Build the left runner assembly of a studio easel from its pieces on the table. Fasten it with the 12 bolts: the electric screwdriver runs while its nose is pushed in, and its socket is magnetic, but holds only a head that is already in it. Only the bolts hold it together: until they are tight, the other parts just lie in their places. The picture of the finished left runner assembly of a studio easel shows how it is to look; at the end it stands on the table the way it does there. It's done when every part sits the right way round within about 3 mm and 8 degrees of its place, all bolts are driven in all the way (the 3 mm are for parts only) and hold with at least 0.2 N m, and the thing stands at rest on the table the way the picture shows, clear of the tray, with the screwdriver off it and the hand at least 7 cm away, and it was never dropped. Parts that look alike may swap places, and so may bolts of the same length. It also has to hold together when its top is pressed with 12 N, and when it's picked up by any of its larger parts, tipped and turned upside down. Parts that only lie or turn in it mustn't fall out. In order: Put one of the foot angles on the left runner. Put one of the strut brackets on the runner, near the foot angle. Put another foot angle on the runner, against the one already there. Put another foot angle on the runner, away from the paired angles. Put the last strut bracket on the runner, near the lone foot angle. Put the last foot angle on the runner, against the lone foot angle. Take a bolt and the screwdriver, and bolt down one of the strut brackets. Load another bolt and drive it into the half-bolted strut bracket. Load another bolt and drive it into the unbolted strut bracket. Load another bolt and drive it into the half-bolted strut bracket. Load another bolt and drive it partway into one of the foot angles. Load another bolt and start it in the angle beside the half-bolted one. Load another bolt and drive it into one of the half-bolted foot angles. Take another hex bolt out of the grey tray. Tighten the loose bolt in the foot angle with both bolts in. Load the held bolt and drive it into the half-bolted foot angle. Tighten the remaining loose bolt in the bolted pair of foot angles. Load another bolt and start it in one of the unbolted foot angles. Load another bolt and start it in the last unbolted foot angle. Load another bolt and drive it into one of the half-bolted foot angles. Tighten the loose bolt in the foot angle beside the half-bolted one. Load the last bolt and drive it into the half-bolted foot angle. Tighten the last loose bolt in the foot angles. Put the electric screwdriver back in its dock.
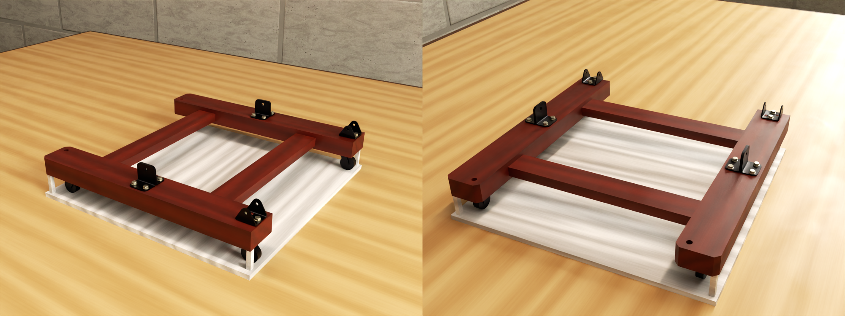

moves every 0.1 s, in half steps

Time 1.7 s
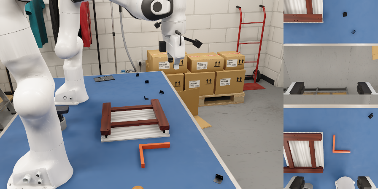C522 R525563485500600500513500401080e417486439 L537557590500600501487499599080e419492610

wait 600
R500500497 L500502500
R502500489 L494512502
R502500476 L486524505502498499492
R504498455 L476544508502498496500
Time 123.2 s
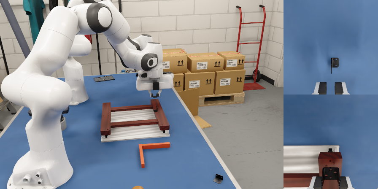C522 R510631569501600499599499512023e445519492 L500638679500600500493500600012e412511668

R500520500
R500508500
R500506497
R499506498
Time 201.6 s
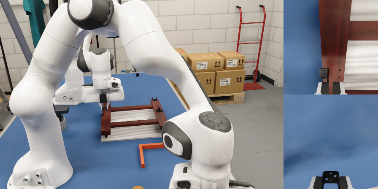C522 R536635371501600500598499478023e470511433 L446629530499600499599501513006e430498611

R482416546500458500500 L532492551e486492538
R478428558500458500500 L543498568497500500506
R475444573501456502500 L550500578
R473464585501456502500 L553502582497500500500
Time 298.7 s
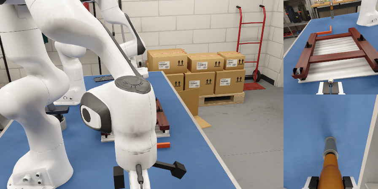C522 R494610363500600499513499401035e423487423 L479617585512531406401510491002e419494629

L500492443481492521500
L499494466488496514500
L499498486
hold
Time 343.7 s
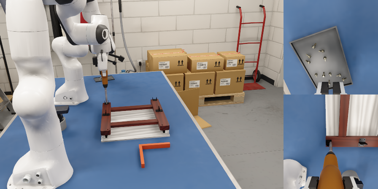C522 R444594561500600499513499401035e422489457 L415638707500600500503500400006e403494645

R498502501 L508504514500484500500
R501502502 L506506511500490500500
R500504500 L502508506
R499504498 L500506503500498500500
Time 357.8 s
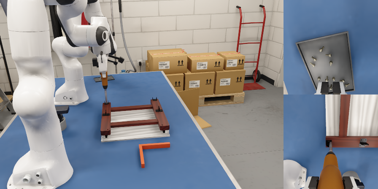C522 R444596561500600500513500401035e423490457 L417640710500600500514500401006e406496648

R500508500 L500526500500504500500
L500530500
L499530498500504500500
L499524498
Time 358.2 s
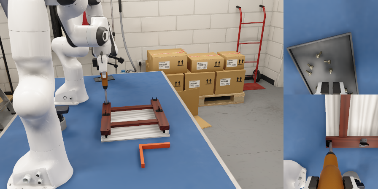C522 R444596561500600500513500401035e424490457 L417646710500600500511500401006e408499654

L500516500
L498510501
R499506498 L500506500
L500506500
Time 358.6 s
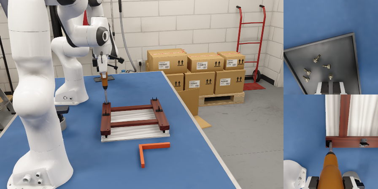C522 R444596561500600500513500401035e424490457 L417649710500600500511500401006e408501656

R500506500 L500506500
L500506500
R500506500 L500504500
L498504501
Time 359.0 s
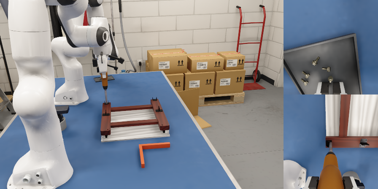C522 R444596561500600500513500401035e424490457 L417650710500600500511500401006e409502657

R500508500
L503502500
L503504500
hold
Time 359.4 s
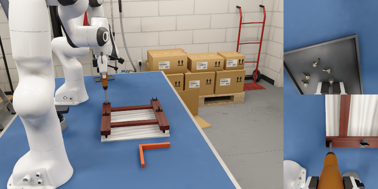C522 R444597561500600500513500401035e424490458 L417650710500600500511500401006e409502658

R499506498 L499504498
hold
hold
hold
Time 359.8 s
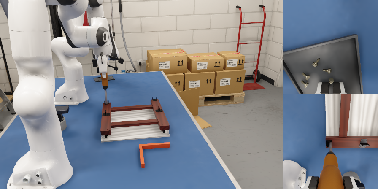C522 R444597561500600500513500401035e424490457 L417650710500600500511500401006e409502658

hold
hold
hold
R500506500
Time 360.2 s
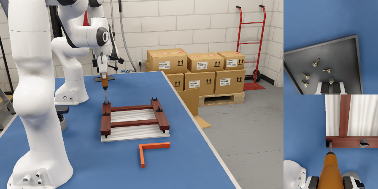C522 R444597561500600500513500401035e424490457 L417650710500600500511500401006e409502658

hold
hold
hold
hold
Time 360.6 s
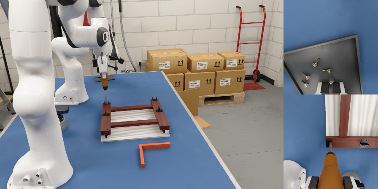C522 R444597561500600500513500401035e424490458 L417650710500600500511500401006e409502658

hold
hold
hold
hold
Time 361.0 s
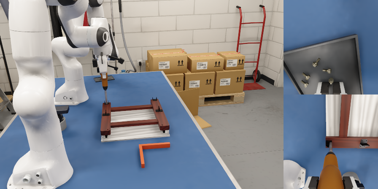C522 R444597561500600500513500401035e424490458 L417650710500600500511500401006e409502658

hold
hold
hold
hold
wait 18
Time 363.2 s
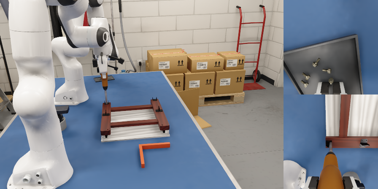C522 R444597561500600500513500401035e424490458 L417650710500600500511500401006e409502658

hold
hold
hold
hold
hold
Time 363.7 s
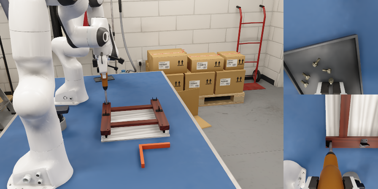C522 R444597561500600500513500401035e424490458 L417650710500600500511500401006e409502658

hold
hold
hold
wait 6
R499502498
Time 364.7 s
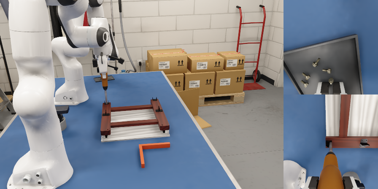C522 R444597561500600500513500401035e424490458 L417650710500600500511500401006e409502658

R499496498 L499500498
R499490498
R499484498
R500470500
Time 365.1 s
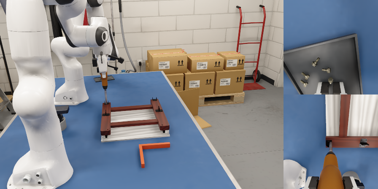C522 R444595560500600500513500401035e422489457 L417650710500600500511500401006e409502658

R498462501 L500500500500500500494
R501466502
R504472502
R515468507
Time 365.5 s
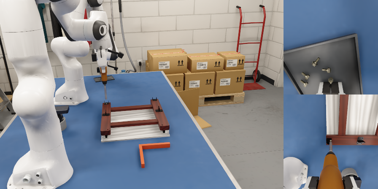C522 R444589561500600500513500401035e416488455 L417650710500600500511500401002e409502658

R528458514
R544448522
R557442530
R566442536 L502494499
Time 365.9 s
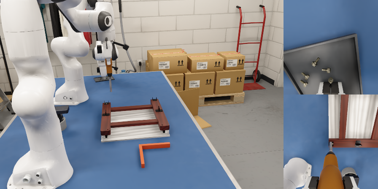C522 R451580564500600500513500401035e420489456 L417650710500600500511500401002e409502658

R573446538 L503486498
R571452539 L511476492497504500500
R573458541e575528521 L523466481494508499500
R569470536 L536462468489514498500
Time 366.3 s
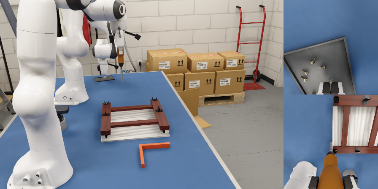C522 R468568573500600500513500401035e435493460 L419646707500600498508498400002e408499653

R561484529 L546466458483518497500
R541498522 L556474451481522494500
R524508512 L564480448480524493500
R509508506 L567484446478524494500
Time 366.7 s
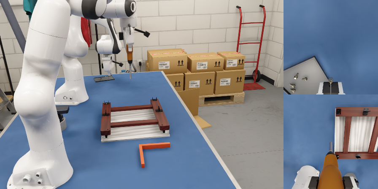C522 R478567578500600500513500401035e444498463 L431640697502599485492486401002e407494645

L568486447480522493500
L567486446481522491500
L566486444480522490500
L566486444479524488500
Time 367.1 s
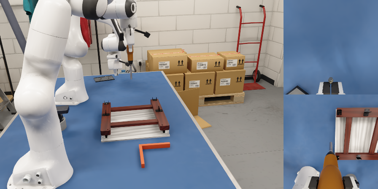C522 R478568578500600500513500401035e444498464 L443637687503596473477474406002e408493641

L566488444479522488500
L566488444479522488500
L566488444480522487500
L566486444479520485500
